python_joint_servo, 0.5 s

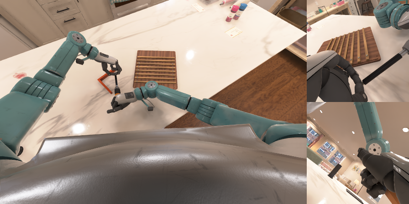R joints 39 4 -67 70 129 -49 -101, 309 190 61, -26 76 -59, -14 58 80, 0, tips 55 100 78, 22 40 58, 5 35 60. L joints 59 26 -42 53 87 -87 -58, 524 193 47, -33 -8 -94, -24 97 0, 0, tips 19 -39 106, 20 -52 107, 7 -45 63. Torso joints 280. Base. Head -4 68. Camera 136 -4 549, 37 -3 -93, -7 -100 0
right.servo_j([0.676, 0.078, -1.177, 1.228, 2.253, -0.858, -1.757])
right.gripper.move(0.000)
right.move_thumb(0.055, 0.100, 0.078)
right.move_index(0.022, 0.040, 0.058)
right.move_middle(0.005, 0.035, 0.060)
left.servo_j([1.024, 0.449, -0.727, 0.930, 1.524, -1.517, -1.019])
left.gripper.move(0.000)
left.move_thumb(0.019, -0.039, 0.106)
left.move_index(0.020, -0.052, 0.107)
left.move_middle(0.007, -0.045, 0.063)
torso.move(0.280)
base.move(0.000, 0.000, 0.000)
head.move(-0.068, 1.186)

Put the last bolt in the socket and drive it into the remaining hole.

right.servo_j([0.679, 0.079, -1.178, 1.229, 2.250, -0.857, -1.756])
right.move_thumb(0.054, 0.100, 0.078)
right.move_index(0.022, 0.043, 0.057)
right.move_middle(0.005, 0.039, 0.055)
left.servo_j([1.022, 0.454, -0.720, 0.932, 1.530, -1.524, -1.021])
left.move_thumb(0.020, -0.044, 0.104)
left.move_index(0.020, -0.048, 0.105)
